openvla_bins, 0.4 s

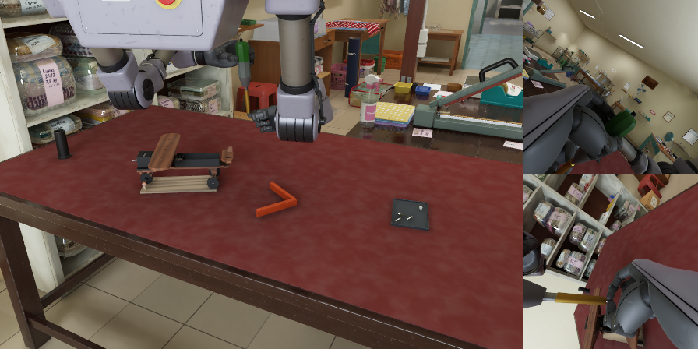R -44 -175 1340, -98 15 -13, -15 -8 99, 0, tips 15 38 108, 21 54 110, 5 44 68, -12 41 60, -27 39 55. L -54 -333 1244, 53 45 -72, -84 39 -38, 27, tips 15 -24 124, 22 -67 125, 5 -66 125, -12 -66 122, -31 -62 109. Base. Camera 1391, -1 -90 -43

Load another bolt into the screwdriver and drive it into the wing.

128 128 128 128 128 128 15 128 124 128 129 133 128 128 128 132 128 127 132 128 127 131 128 128 128 128 128 128 33 128 128 128 128 128 128 128 128 128 128 128 128 128 128 128 128 128 128
